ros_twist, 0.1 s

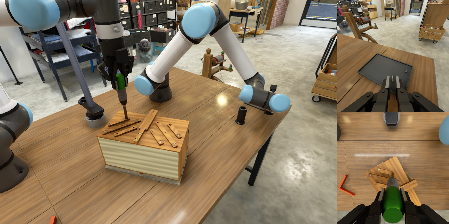R 309 5 336, 1 0 -100, 0 100 0, 31. L 615 688 46, -36 76 -54, 91 42 -1, 10. Camera 854 -306 619, -58 58 -57, 72 70 -3

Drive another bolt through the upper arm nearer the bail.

right_twist: {linear: {x: 0.000, y: 0.000, z: 0.000}, angular: {x: 0.00, y: 0.00, z: 0.00}}
right_gripper: {position: 0.021}
left_twist: {linear: {x: 0.001, y: 0.002, z: -0.009}, angular: {x: 0.00, y: 0.00, z: 0.00}}
left_gripper: {position: 0.010}
